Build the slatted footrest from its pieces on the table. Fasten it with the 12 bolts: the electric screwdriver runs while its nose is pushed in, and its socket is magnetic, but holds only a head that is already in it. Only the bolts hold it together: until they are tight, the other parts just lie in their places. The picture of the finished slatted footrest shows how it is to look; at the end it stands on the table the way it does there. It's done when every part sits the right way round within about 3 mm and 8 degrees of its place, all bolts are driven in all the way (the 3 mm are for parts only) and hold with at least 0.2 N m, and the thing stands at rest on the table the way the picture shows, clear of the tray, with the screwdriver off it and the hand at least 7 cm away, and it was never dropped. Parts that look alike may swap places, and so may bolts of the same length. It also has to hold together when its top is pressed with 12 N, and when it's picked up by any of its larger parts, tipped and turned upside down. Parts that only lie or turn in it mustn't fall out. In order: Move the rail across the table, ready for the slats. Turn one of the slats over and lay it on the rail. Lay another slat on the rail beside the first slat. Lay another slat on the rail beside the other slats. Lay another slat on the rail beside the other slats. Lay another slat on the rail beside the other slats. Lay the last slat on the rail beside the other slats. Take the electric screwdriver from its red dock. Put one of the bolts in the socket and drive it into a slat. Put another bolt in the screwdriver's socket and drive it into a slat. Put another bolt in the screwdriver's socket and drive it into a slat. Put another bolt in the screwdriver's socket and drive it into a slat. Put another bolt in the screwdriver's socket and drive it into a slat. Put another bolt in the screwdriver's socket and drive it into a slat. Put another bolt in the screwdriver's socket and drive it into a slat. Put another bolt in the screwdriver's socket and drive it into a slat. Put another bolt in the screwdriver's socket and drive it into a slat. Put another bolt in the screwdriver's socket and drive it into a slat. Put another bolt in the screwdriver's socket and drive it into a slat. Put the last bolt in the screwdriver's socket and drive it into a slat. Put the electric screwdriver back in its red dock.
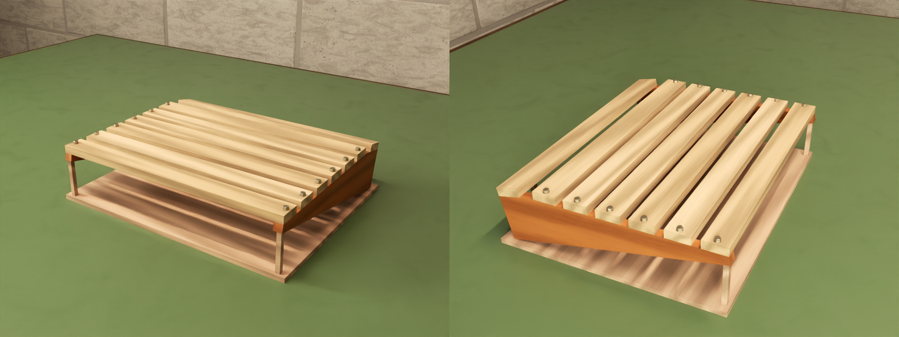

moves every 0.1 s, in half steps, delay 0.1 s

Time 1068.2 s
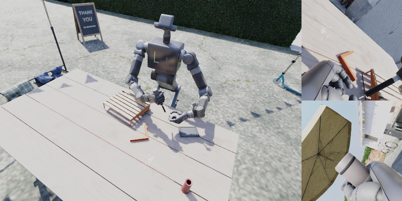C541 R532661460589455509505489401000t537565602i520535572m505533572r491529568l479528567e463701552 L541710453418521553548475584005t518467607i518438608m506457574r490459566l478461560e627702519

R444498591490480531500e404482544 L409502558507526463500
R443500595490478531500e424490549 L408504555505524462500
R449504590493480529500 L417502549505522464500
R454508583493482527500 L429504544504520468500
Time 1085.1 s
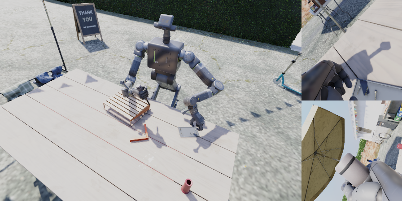C541 R505659467587451507507497400000t537565602i520535572m505533572r491529568l479528567e464709563 L595726437502600500430501571009t518470607i518436608m506456574r490459566l478461560e637678504

R501488496490512498500
hold
hold
R500496502500500500500m499509484l500511480
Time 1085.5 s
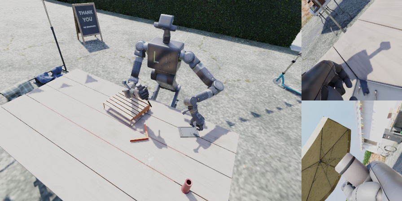C541 R506658466586450504499491400000t537565602i520535572m505533572r491529568l479528567e467710562 L595727437502600500430501571009t518470607i518436608m506456574r490459566l478461560e637678504

hold
hold
Rm500509484
hold
Rt497506497
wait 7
Rt498506496
Rm500509484
hold
hold
hold
hold
Rt497506496
hold
Rl499511480
hold
hold
hold
Rr498514482 L496502501
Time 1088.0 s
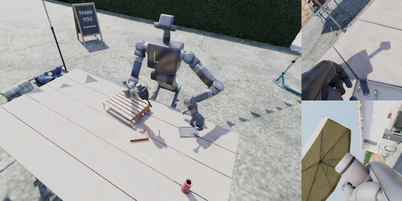C541 R506658466586449504499491400000t536566601i520535572m505533572r491529568l479528567e467710562 L595727437502600500430501571009t518470607i518436608m506456574r490459566l478461560e637678504

L492508498499500498500
Rt497505497 L485518494497500497500
L480528491495500495500
L475536492
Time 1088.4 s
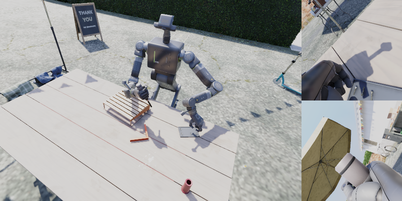C541 R506658466586449504499491400000t536565601i520535572m505533572r491529568l479528567e467710562 L593730435504600499430504571009t518470607i518436608m506456574r490459566l478461560e634681503

L477536492497500497500
L483530496497500497500
R501496504 L488524499
Rt498505498 L493514502
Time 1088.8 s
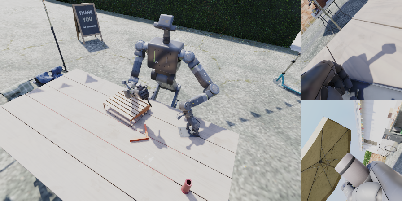C541 R506658466586449504499491400000t536565601i520535572m505533572r491529568l479528567e467710562 L589737434506600497430506571009t518470607i518436608m506456574r490459566l478461560e629685503

L497508503498500500500
L500502502
hold
hold
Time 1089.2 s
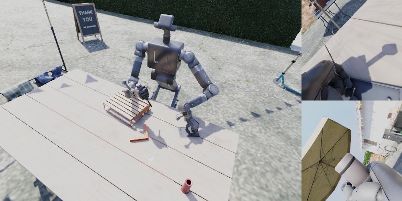C541 R506658466586449504499491400000t537565602i520535572m506533572r491529568l479528567e467710562 L589739434506600497430507571009t518470607i518436608m506456574r490459566l478461560e629686503

Rm501509484l500511479
hold
Rt497506496r499514483
Rm500509484 L500498502
L500502502
hold
Rr498514483 L499500504
L499500504
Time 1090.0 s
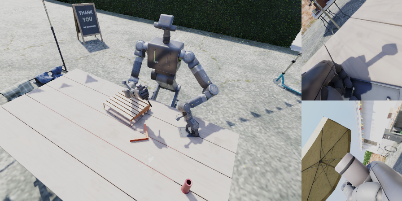C541 R506658466586449504499491400000t536565602i520535572m506533572r491529568l479528567e467710562 L589739434506600497430507571008t518470606i518436608m506456574r490459566l478461560e629686503

L500502502
L500502502t500501500
Lt500499500i500502499
L500504502t500495501i500505500
Lt500496501
Lt500496501
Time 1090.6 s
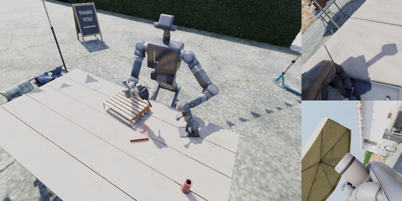C541 R506658466586449504499491400000t536565602i520535572m506533572r491529568l479528567e467710562 L589740434506600496430507571003t517466606i518440608m506456574r490459566l478461560e628686503

Lt500502500
Lt500500499i500503498m500500499r500500498l501500499
Lt501497498i501505497m500500497r500500497l501500497
Lt501496499i501505498
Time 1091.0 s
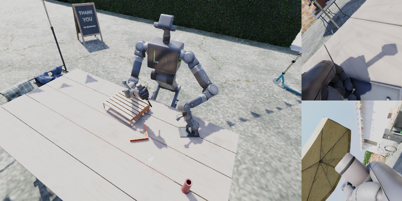C541 R506658466586449504499491400000t536565602i520535572m506533572r491529568l479528567e467710562 L589740434506600496430507571002t517466605i518442607m506457573r490459565l479461559e628686503

Rt498506497m499509484 Lt501496499i501504499m500500497r500500497
L499500504t500497500i500503500m500500497r500500497l500500498
L499502504t500497500i500503500m500500497l500500498
Rm500509484l500511480 Lm500500497r500500497l501499498
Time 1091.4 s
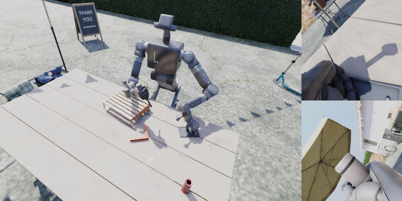C541 R506658466586449504499491400000t537565602i520535572m505533572r491529568l479528567e467710562 L589740434506600496430507571000t518461604i519447605m506457569r490460561l479461556e628686503

Lt500497500i500503500m500500497l501499498
L499504504m500500497r500499497l500499498
Lm500500497l500500498
Rr499514483 Lt500497499r500499497l500500498
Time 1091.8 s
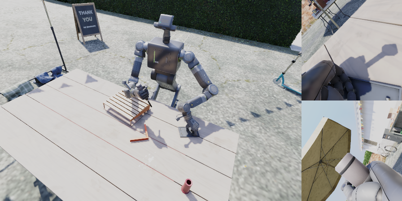C541 R506658466586449504499491400000t537565602i520535572m505533572r491529568l479528567e467710562 L589740434506600496430507571000t518461604i519447606m506457565r490459558l479460553e628687503

Rt497507496l499511480 Li501504499m500499498l500499498
hold
L499504504m500499499r499499499
Lt500496499
Lr500499499
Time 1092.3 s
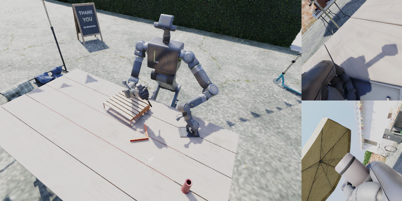C541 R506658466586449504499491400000t537565602i520535572m505533572r491529568l479528567e467710562 L589740434506600496430507571000t518461604i520447606m506455563r490458556l478459551e628686503

Lr500499499
hold
L500504502
Le446602561
hold
Lt501496498i501505497
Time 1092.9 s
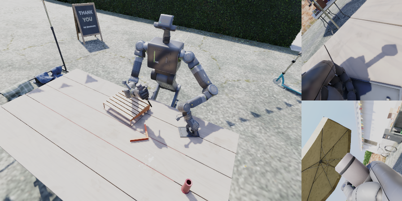C541 R506658466586449504499491400000t537565602i520535572m505533572r491529568l479528567e467710562 L587740433505600496431507572000t518460605i520447607m506455563r490457556l478459551e623697509

L508504508t501498500i500503499r500500501
L501500504m500500502r500501502l500500501
L501496504m500500503l500501502
L501488502r500501502
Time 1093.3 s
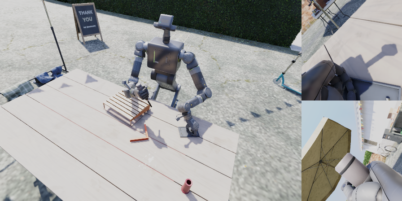C541 R506658466586449504499491400000t537565602i520535572m505533572r491529568l479528567e467710562 L589740434506600496430507571000t518460605i520447607m506455564r490458557l478459552e622699511

Rt497507495 L499476504r500500502l501501502
L495460505499502504500m500501501
Rl500511479 L489450510499508512500t500497499i500504498
Rr498514484 L481448512500514523500t501496498r500500499l500499499
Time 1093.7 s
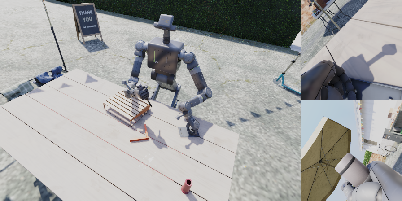C541 R506658466586449504499491400000t536566601i520535572m505533572r491529568l479528567e467710562 L589735434504600496430506572000t518460605i519448607m506456566r490458559l479460554e624698510

L471456515500520533500t500495498i501505497m500499499
L462466521499526545500i501506497m500499498r500499498l500499498
Rt498506497m501509484 L454476526499532553500r500499498
R501496502 L452484527498534557500m500500498e542500548
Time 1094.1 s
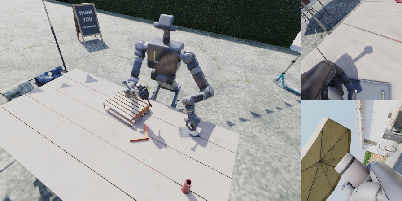C541 R506658466586449504499491400000t536566601i520535572m505533572r491529568l479528567e467710562 L581728437479598497443490581000t518460606i519448608m506455565r490458558l478459552e630697516

R506496500 L450488527500536558500i501506496r500499498l500500499
R513498497m500509484r498514483 L452490527499536560500
R525498492e509496490 L450490527499536560500m500499499
R538498487e508492485 L450492527498536559500
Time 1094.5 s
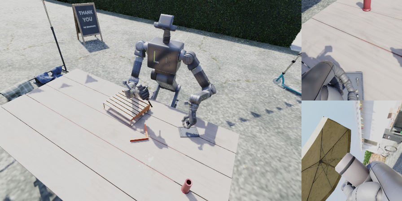C541 R508658465586449504499491400000t537565602i520535572m506533572r491529568l479528567e469710561 L569726442443582507472472592000t518460606i519448608m506456563r490457556l478459551e635699525

R549498484e504488483 L449492524498536559500
R554502481e501486480 L444494525499534562500
R555502479e500484475 L443494523499534562500
R555502477r499514483e502482474 L443494521499534560500e443544506
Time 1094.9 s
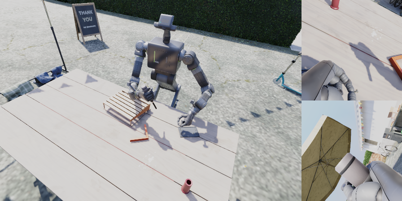C541 R516659462586449504499491400000t537565602i520535572m506533572r491529568l479528567e470708559 L558724447421558522503469595000t518460606i519448608m506455563r490457556l478459551e634702529

R555500477l500511480e505478472 L446490517499532555500
R557502479e509478471 L448486520498530549500
R554502481e511478472 L456480518499524539500
R548500483e513480474 L466478512498516524500
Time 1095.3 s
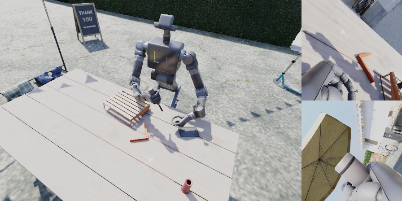C541 R529660456586449504499491400000t537565602i520535572m506533572r491529568l479528567e472703552 L545720452412522542538478590000t518460606i519448608m506455563r490457556l478459551e620711529

R538498487e512484478 L478478507499508514500
R529498493e508488484 L484482504
R517498498 L493486502
R508496502l499511480
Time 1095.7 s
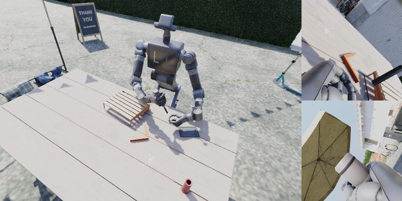C541 R536661453586449504499491400000t537565602i520535572m506533572r491529568l479528567e474701549 L541717453413515547544482588000t518460606i519448608m506455563r490457556l478459551e617712528

R501496502m499509484
Rt497507496
hold
Rr498514483 Lt501495497
Rm500509484
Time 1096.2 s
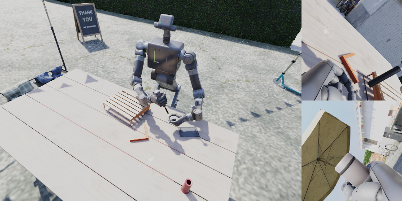C541 R537661453586449504499491400000t537565602i520535572m505533572r491529568l479528567e474701549 L541716453413515547544482588000t518460606i519448608m506455563r490457556l478459551e617712527

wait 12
Rt497506496r499514483
hold
hold
hold
Rl500511479
hold
L499496504
L497490503
Rm501509484 L497484503
L498476501
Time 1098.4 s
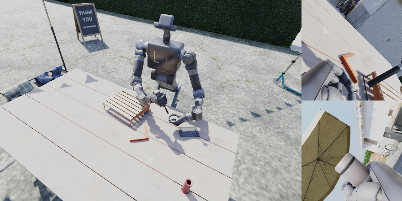C541 R537661453586449504499491400000t536566601i519535572m505533572r491529568l479528567e474701549 L541715453413515547544482588000t518460606i519448608m506455563r490457556l478459551e617711527

L498474501t501495498
Rm500509484 L498478501
L499484504
L499490504
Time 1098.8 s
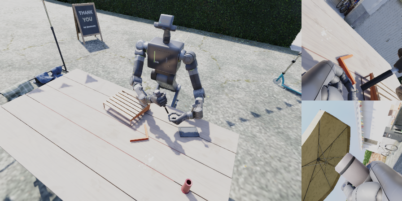C541 R537661453586449504499491400000t536566601i520535572m506533572r491529568l479528567e474701549 L540711453413515547544482588000t518460606i519448608m506455563r490457556l478459551e618711527

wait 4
Rr498514483 L500496502
hold
L500494502
L500494502
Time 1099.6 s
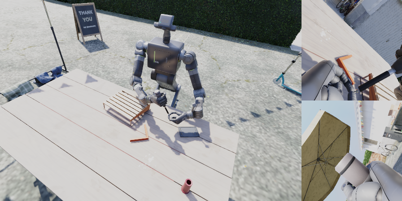C541 R537661453586449504499491400000t536566601i520535572m506533572r491529568l479528567e474701549 L540711453413515547544482588000t518460606i519448608m506455563r490457556l478459551e618711526

L498492501
Rm499509484 L496490501
L495488503
Rl499511480 L495490503
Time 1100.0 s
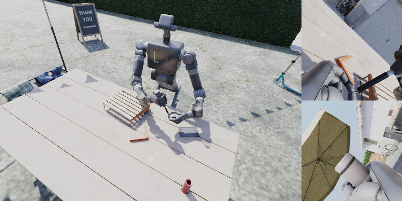C541 R536660453586449504499491400000t536565601i519535572m505533572r491529568l479528567e474701549 L540710452413515547544482588000t518460606i519448608m506455563r490457556l478459551e618710526

Rt498506497
Rm500509484 L498494501i502506495
hold
Rr498514482 Li501506495
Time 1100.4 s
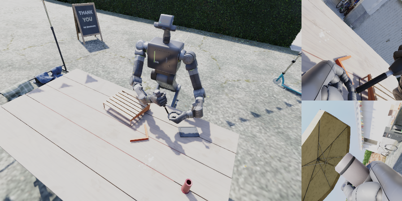C541 R536660453586450504499491400000t537565602i520535572m505533572r491529568l479528567e474701549 L540709452413515547544482588000t518461606i522449607m506455563r490457556l478459551e618710526

Lt500494497i499506496
Lt501494497i499504499
L497498503t501490494i501509495m500501501r500501501
Rl500511480 L495494503t502486491i502512492
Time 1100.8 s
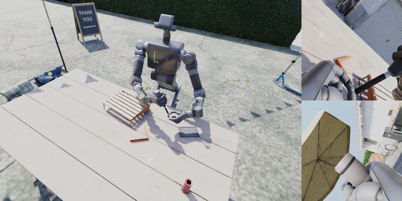C541 R536661453586449504499491400000t537565602i519535572m505533572r491529568l479528567e474701549 L540709452413515547544482588000t518459606i520450607m506455563r490457556l478459551e618710526

Rr499514483 L500496502i502513492r499500500
Ri503510483 Lm500500499
Lt502486491
Lt502485491i502513491
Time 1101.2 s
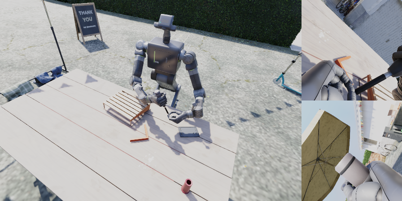C541 R536661453586450504499491400000t537565602i520535572m505533572r491529568l479528567e474701549 L540708452413515547544482588000t517459606i520450607m506455563r489457556l478459551e618710526

L499498504i503513491
hold
Li502512491
Lt503486492i503511492m500500501
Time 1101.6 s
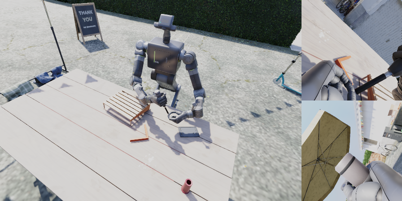C541 R536661453586449504499491400000t537565602i520535572m505533572r491529568l479528567e474701549 L540708452413515547544482588000t517459606i519450608m506455563r489457556l478459551e618710526

hold
hold
hold
Lr500500501
Ll501500501
hold
Ri502510483
Rt497507496
hold
hold
hold
Rr498514483
hold
Rm501509484
hold
hold
Rt497506496m500509484
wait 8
Ri502510482
hold
hold
Rt497505497
Rm499509484
hold
hold
hold
Rr499514483
Rm500509484
hold
hold
hold
hold
hold
hold
hold
Rt497506497
hold
hold
Rr498514484
Lt502488492i502510493m500500501
Lt501495496i501503496m500502503r500500502l501501502
Lt500504499i499493499m500501507r501503504l501502505
Lt500509500i498489500m500501509r500502507l500501504
